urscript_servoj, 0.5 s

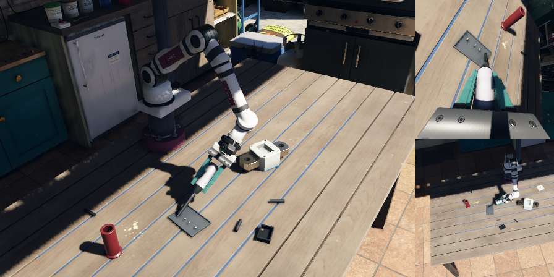R joints 5 48 103 -72 70 -97, 338 -195 67, -27 -66 -70, -84 -19 51, 33. Camera 943 -900 860, -52 65 -56, 80 60 -4
servoj([0.0841, 0.8442, 1.7898, -1.2493, 1.2270, -1.6876])
rq_move(151)

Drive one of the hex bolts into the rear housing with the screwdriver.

servoj([0.0761, 0.7748, 1.7964, -1.1873, 1.2451, -1.7543])
rq_move(255)
